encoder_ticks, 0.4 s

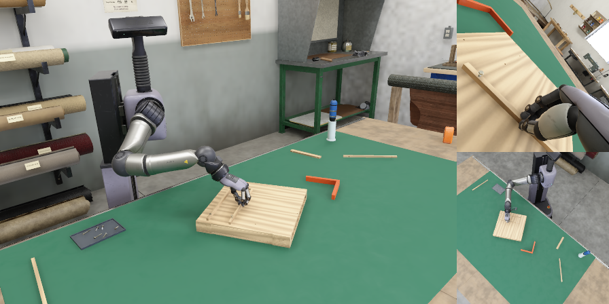R joints 133 121 58 101 -117 -58 18, 369 -551 53, 12 3 -99, 86 -51 9, 0, tips 12 32 105, 20 42 105, 6 45 105, -8 34 54. Torso joints 663. Base. Camera 187 -1597 654, 13 92 -37, 99 -15 -4
3561,3429,2705,3195,719,1386,2249,0,12,32,105,20,42,105,6,45,105,-8,34,54,663,0,0,2048

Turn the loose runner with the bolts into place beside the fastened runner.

3561,3428,2698,3191,718,1390,2250,0,12,34,104,19,43,104,5,44,104,-8,34,54,663,0,0,2048
